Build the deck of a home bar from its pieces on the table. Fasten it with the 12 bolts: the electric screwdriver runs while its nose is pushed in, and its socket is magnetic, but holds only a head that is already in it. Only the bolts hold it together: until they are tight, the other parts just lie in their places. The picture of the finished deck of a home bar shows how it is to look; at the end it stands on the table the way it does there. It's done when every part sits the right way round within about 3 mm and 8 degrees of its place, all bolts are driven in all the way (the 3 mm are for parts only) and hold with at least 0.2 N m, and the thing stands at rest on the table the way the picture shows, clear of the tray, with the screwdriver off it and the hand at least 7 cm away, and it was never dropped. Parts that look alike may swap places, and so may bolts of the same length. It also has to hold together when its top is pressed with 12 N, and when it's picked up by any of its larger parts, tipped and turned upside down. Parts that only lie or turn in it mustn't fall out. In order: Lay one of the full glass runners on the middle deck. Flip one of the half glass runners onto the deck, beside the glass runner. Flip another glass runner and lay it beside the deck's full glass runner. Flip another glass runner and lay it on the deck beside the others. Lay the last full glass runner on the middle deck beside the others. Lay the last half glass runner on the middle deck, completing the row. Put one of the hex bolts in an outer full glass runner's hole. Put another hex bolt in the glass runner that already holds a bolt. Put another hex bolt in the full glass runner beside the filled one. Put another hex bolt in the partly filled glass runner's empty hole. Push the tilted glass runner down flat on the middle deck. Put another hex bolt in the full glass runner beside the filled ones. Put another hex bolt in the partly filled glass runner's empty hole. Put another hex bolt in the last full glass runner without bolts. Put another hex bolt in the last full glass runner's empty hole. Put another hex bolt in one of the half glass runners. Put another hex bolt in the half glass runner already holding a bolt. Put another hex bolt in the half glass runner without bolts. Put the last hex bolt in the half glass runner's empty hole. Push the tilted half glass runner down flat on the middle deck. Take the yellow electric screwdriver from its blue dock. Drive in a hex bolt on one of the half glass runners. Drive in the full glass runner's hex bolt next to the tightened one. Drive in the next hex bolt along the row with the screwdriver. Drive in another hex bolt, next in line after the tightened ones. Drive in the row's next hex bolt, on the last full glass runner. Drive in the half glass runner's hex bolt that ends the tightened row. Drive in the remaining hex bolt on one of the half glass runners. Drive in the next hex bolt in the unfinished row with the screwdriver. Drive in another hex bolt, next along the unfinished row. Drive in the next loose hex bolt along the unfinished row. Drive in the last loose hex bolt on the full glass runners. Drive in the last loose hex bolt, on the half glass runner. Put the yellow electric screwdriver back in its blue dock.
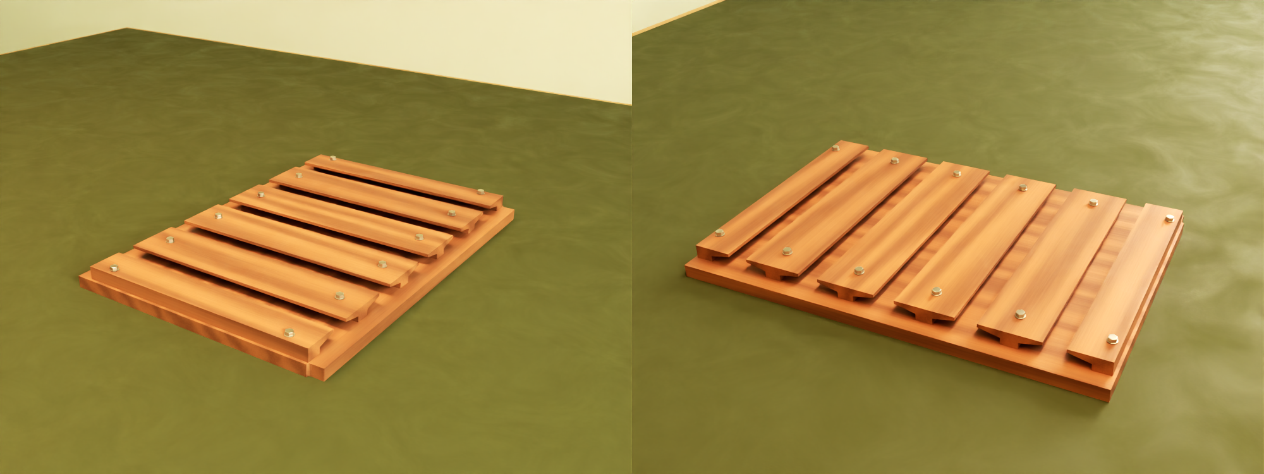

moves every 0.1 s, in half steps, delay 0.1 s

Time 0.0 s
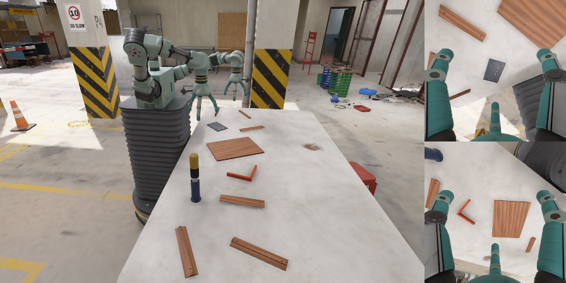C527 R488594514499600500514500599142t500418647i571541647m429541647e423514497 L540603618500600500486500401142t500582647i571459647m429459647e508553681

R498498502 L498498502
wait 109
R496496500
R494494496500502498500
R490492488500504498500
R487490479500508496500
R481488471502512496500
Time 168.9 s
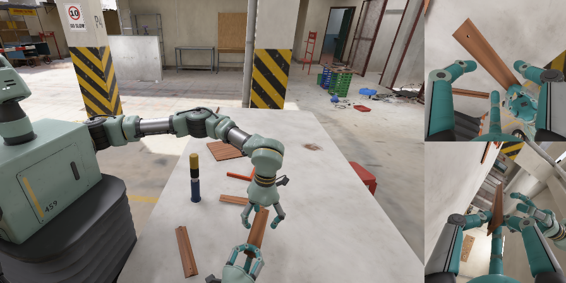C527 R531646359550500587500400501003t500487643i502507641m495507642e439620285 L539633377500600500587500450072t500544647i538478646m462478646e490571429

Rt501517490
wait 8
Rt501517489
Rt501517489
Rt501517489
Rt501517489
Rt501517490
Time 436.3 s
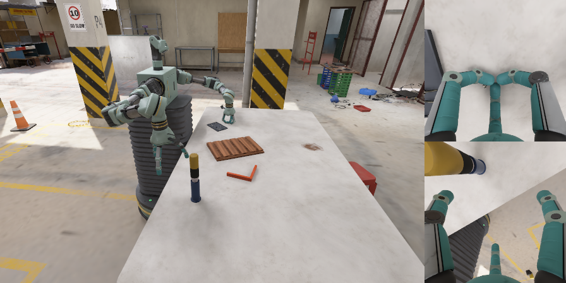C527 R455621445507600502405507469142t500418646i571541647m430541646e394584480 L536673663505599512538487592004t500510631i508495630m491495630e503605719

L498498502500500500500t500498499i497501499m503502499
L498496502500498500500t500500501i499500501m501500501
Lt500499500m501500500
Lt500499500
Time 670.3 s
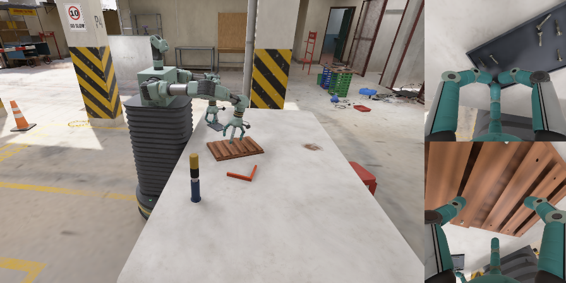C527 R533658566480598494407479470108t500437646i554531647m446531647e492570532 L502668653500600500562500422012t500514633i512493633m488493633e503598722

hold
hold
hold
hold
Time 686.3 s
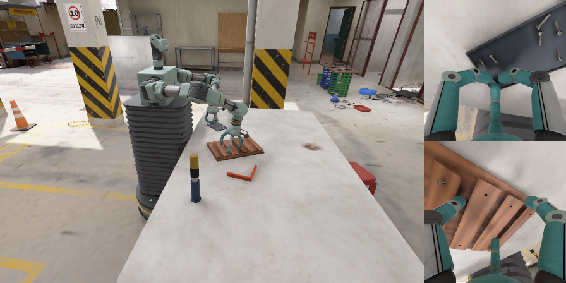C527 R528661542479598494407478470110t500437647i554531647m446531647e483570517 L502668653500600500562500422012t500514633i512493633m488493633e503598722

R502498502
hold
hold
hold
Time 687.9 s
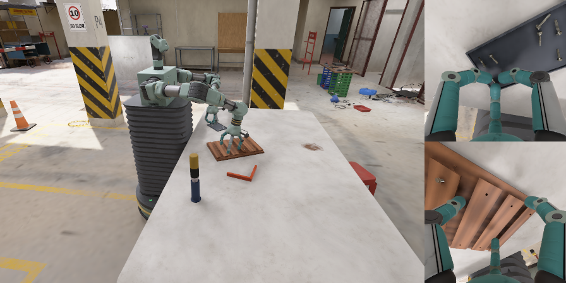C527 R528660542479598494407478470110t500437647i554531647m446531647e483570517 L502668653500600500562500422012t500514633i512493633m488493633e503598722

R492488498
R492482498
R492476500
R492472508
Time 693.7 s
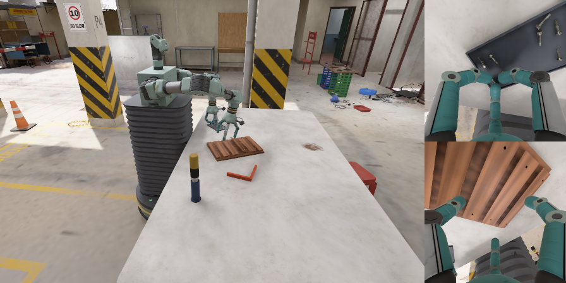C527 R522649564479598493407478470110t500437647i554531647m446531647e487563526 L502668653500600500562500422012t500514633i512493633m488493633e503598722

R488516602
R489516592
R491522574
R494526554
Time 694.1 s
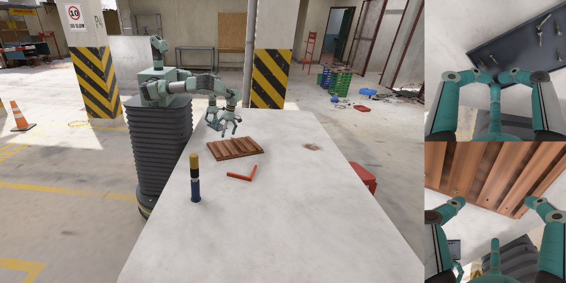C527 R521652578479598493407478470110t500437647i554531647m446531647e491564533 L502668653500600500562500422012t500514633i512493633m488493633e503598722

R497528538
R499526528
R497524518
R500520510
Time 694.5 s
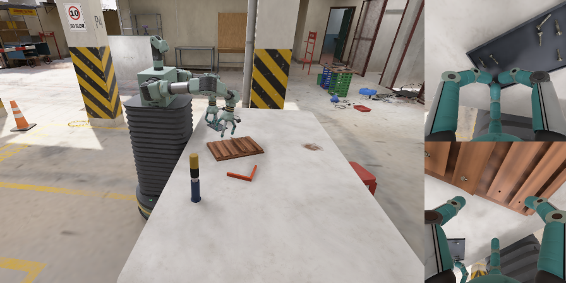C527 R521657586479598493407478470110t500437647i554531647m446531647e495568539 L502668653500600500562500422012t500514633i512493633m488493633e503598722

R498518504
R498518500
R496520498
R498518498
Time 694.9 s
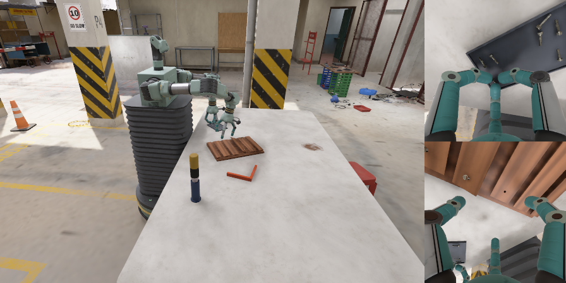C527 R521659587479598493407478470110t500437647i554531647m446531647e495570540 L502668653500600500562500422012t500514633i512493633m488493633e503598722

R498516498
R498510498
hold
hold
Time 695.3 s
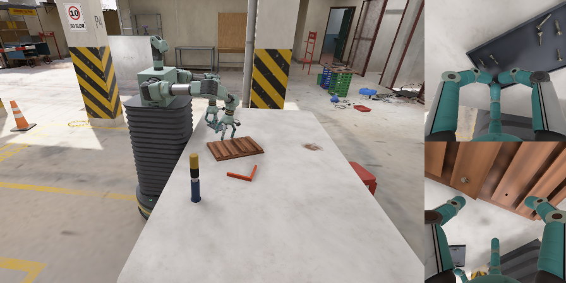C527 R521662586479598493407478470110t500437647i554531647m446531647e496572540 L502668653500600500562500422012t500514633i512493633m488493633e503598722

hold
hold
R498498500
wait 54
R498498498
R498500496
R500502494
R500502492
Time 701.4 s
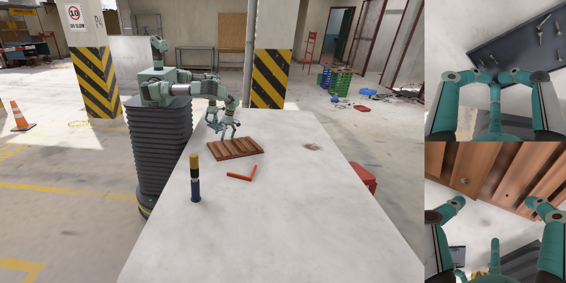C527 R521663586479598493407478470110t500437647i554531647m446531647e496572540 L502668653500600500562500422012t500514633i512493633m488493633e503598722

R500502492
R500500492
hold
R500498494
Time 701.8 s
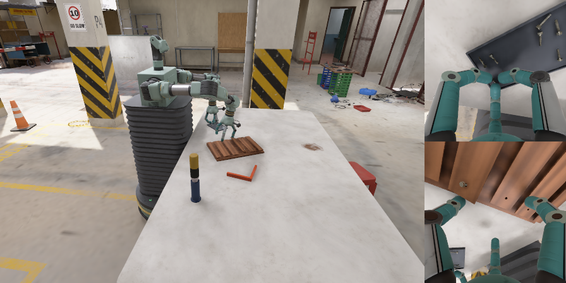C527 R521664585479598493407478470110t500437647i554531647m446531647e495572540 L502668653500600500562500422012t500514633i512493633m488493633e503598722

R500496494
R500496492
R500496492
R500496492
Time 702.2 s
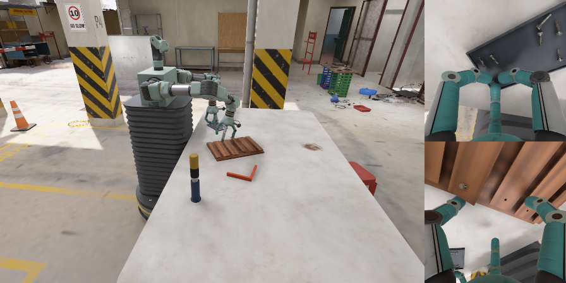C527 R521664585479598493407478470110t500437647i554531647m446531647e495572539 L502668653500600500562500422012t500514633i512493633m488493633e503598722

hold
R498498496
hold
hold
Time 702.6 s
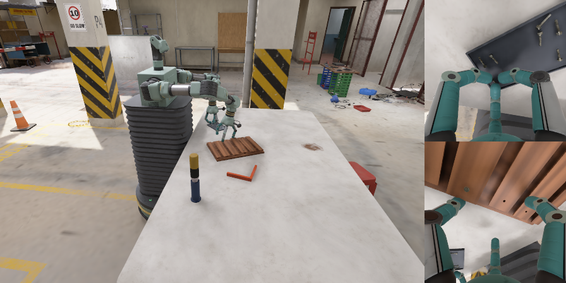C527 R522663584479598493407478470110t500437647i554531647m446531647e495572539 L502668653500600500562500422012t500514633i512493633m488493633e503598722

hold
hold
Rt500501500
hold
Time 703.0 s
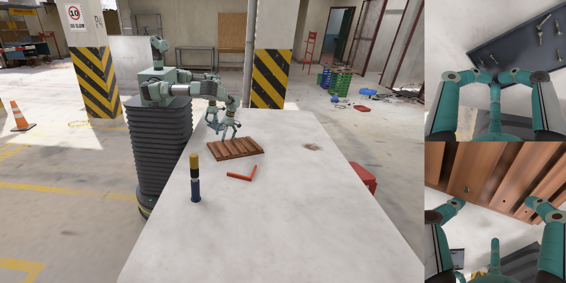C527 R522663584479598493407478470110t500437647i554531647m446531647e495572539 L502668653500600500562500422012t500514633i512493633m488493633e503598722

hold
hold
hold
hold
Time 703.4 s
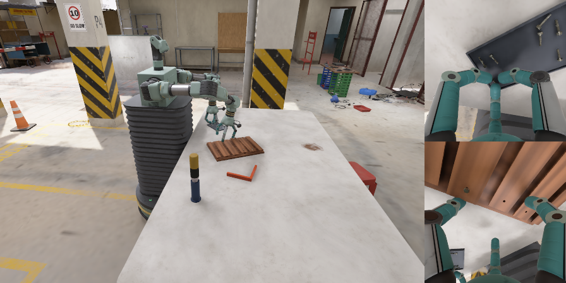C527 R522663584479598493407478470109t500437647i554531647m446531647e495572539 L502668653500600500562500422012t500514633i512493633m488493633e503598722

hold
hold
hold
hold
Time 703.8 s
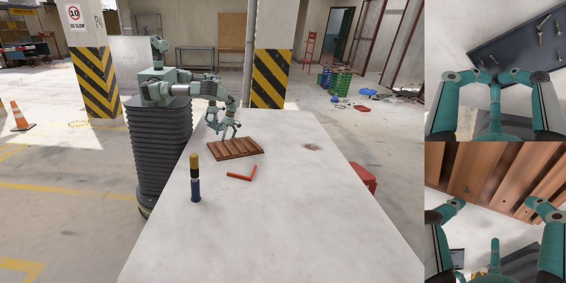C527 R522663584479598493407478470109t500437647i554531647m446531647e495572539 L502668653500600500562500422012t500514633i512493633m488493633e503598722

Rt500500499
hold
hold
Rt500499500
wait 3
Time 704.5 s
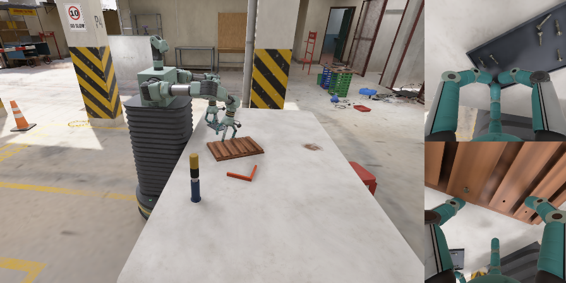C527 R522663584479598493407478470110t500437646i554531647m446531647e495572539 L502668653500600500562500422012t500514633i512493633m488493633e503598722

Rt500500501
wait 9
Rt500501500
hold
hold
hold
hold
Rt500500499
hold
hold
hold
hold
hold
Rt500500501
hold
hold
hold
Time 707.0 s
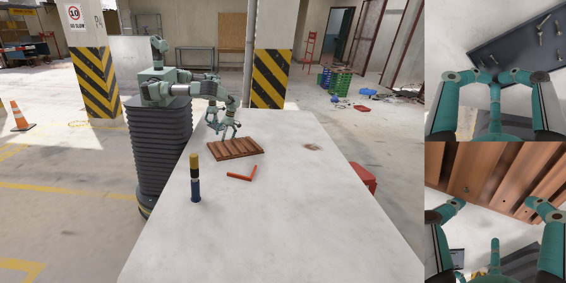C527 R522663584480598493407478470109t500437647i554531647m446531647e495572539 L502668653500600500562500422012t500514633i512493633m488493633e503598722

hold
hold
hold
Rt500499500
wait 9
Rt500499499
R498498500
R498498502
R496496504
R496496506
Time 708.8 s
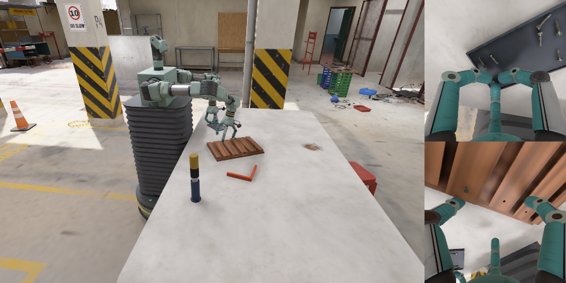C527 R522663584479598493407478470110t500436646i554531647m446531647e495572539 L502668653500600500562500422012t500514633i512493633m488493633e503598722

R496496506t500501501
R496494506
R496492506
R496488506
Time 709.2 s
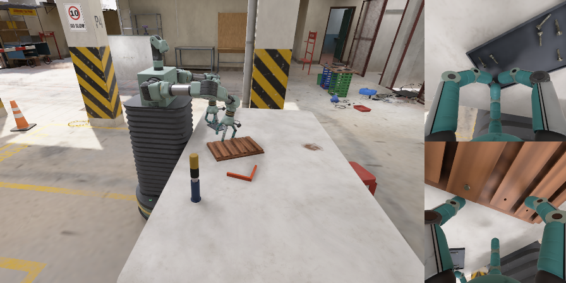C527 R522663585479598493407478470110t500437647i554531647m446531647e495572539 L502668653500600500562500422012t500514633i512493633m488493633e503598722

R498482502
R498476500
R498470496
R498466492
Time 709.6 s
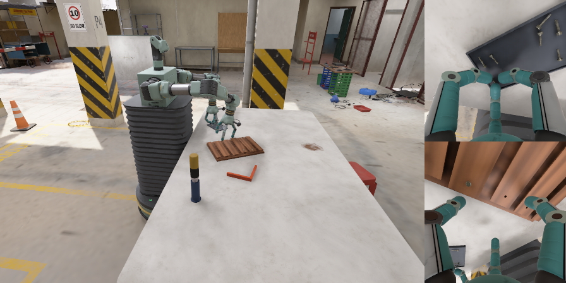C527 R521661585479598493407478470109t500437647i554531647m446531647e495570539 L502668653500600500562500422012t500514633i512493633m488493633e503598722

R505462484
R513462472
R526462459
R538462445
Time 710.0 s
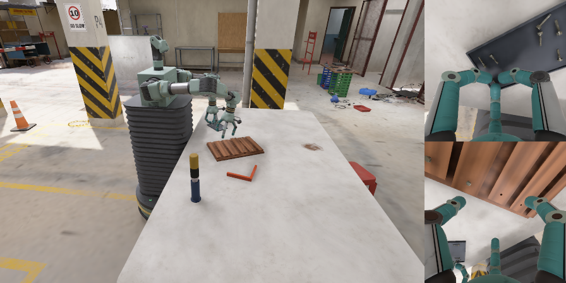C527 R522656584479598493407478470109t500437647i554531647m446531647e494567538 L502668653500600500562500422012t500514633i512493633m488493633e503598722

R546462438
R551464434
R548466436
R544466440
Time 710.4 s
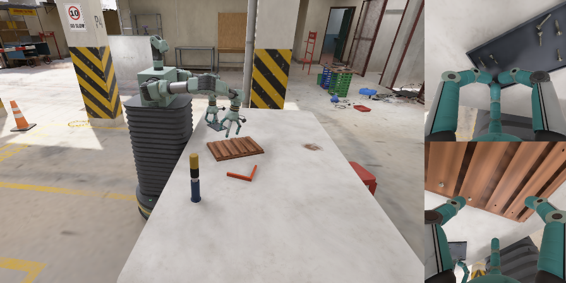C527 R529651575479598494407478470109t500437647i554531647m446531647e493565536 L502668653500600500562500422012t500514633i512493633m488493633e503598722

R532472453
R519482471
hold
hold
